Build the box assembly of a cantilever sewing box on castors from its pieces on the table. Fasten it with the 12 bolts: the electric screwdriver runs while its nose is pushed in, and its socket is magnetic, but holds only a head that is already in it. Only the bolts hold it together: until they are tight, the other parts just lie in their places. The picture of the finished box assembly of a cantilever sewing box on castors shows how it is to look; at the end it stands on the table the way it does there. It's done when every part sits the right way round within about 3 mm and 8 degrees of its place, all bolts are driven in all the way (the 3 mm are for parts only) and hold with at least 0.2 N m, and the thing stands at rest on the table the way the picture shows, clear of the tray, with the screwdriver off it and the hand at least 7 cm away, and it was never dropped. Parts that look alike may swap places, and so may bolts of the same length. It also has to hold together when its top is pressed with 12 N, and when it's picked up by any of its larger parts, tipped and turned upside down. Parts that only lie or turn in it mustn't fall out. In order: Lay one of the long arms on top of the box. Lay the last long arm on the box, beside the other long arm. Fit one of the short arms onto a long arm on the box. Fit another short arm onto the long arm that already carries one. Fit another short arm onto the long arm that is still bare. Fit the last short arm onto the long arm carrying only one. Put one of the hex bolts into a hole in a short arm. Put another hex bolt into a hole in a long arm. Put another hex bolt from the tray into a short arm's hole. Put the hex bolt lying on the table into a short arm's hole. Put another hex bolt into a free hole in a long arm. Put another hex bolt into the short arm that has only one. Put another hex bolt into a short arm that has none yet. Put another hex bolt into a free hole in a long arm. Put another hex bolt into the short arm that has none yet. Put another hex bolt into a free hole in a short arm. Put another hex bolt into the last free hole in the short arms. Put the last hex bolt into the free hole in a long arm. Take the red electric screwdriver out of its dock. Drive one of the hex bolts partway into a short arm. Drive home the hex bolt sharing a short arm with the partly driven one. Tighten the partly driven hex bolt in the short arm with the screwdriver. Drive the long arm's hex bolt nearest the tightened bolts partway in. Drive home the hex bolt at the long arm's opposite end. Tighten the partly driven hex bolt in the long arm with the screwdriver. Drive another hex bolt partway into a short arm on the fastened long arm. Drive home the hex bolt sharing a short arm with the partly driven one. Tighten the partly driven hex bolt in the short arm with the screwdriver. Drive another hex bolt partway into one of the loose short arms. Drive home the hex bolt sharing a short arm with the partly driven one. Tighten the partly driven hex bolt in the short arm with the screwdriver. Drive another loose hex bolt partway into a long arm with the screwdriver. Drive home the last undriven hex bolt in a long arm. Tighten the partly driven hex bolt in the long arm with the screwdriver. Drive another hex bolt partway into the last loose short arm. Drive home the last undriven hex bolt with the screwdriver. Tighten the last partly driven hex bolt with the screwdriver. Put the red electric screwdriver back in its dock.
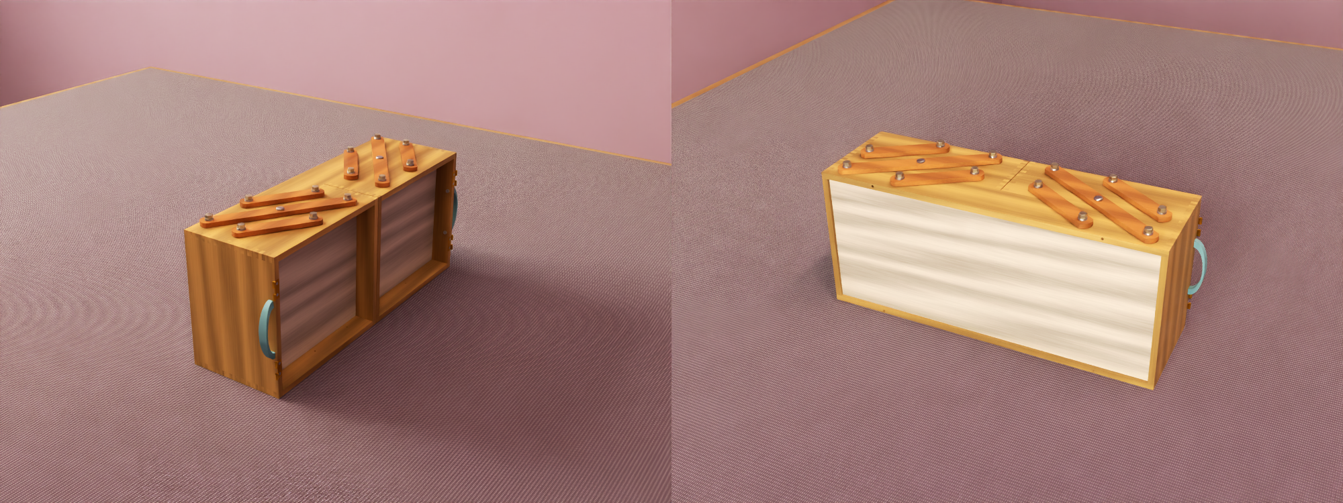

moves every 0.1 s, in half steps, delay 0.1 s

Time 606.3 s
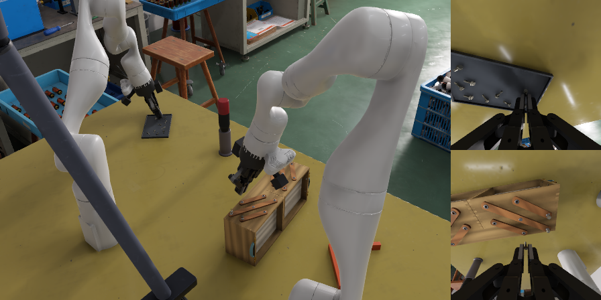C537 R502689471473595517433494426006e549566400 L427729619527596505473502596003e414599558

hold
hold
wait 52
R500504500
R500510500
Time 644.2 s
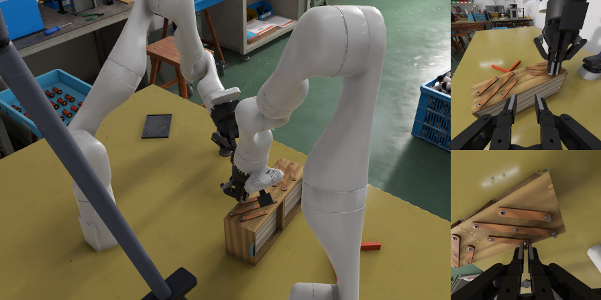C537 R502697471487595530412503453006e535564398 L506690506544544422413500452030e461589528

hold
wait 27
R500500500499500502500
hold
hold
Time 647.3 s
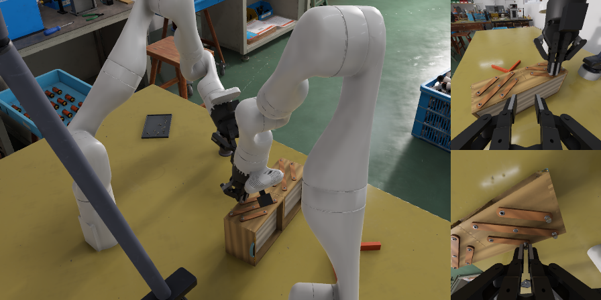C537 R502697471487595530412502453006e535564399 L506690506544544422413500452030e461589528

hold
hold
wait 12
R500500500500500500507
hold
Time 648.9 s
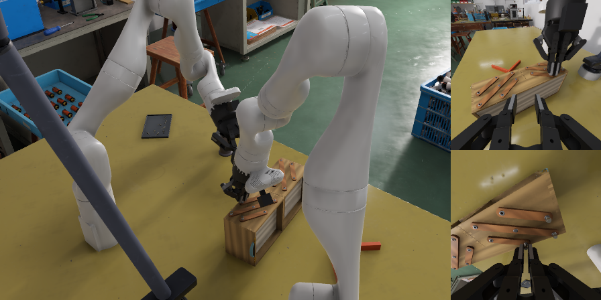C537 R502697471486595529412502453006e536564399 L506690506544544422413500452030e461589528

hold
hold
hold
hold
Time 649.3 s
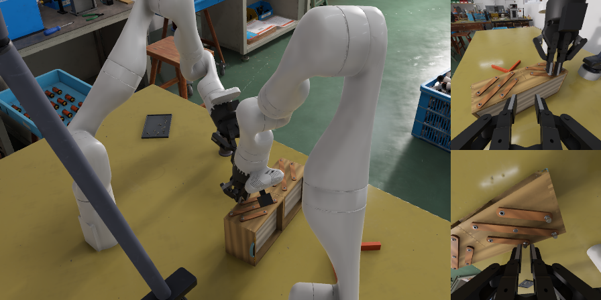C537 R502697471486595529412502453013e536564399 L506690506544544422413500452030e461589528

hold
hold
hold
hold
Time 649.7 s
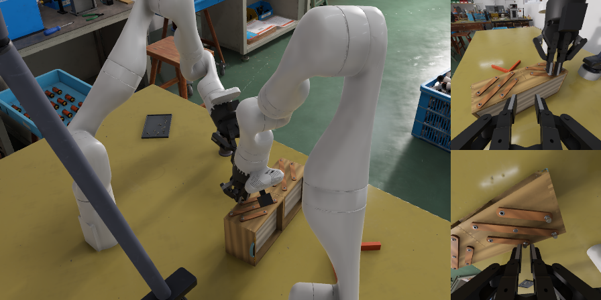C537 R502697471486595529412502453013e536564399 L506690506544544422413500452030e461589528

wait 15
R500496500
R501490498
R509482504
R522476511
R543476523499498502500
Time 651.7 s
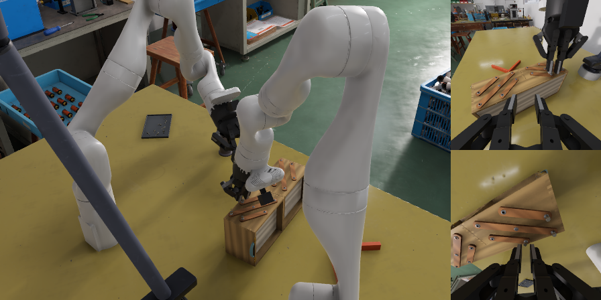C537 R503695471487595529412502453013e536564397 L506690506544544422413500452030e461589528

R563482533497494500500
R584494544497494500500
R595502550498494499517
R601504552498494499500
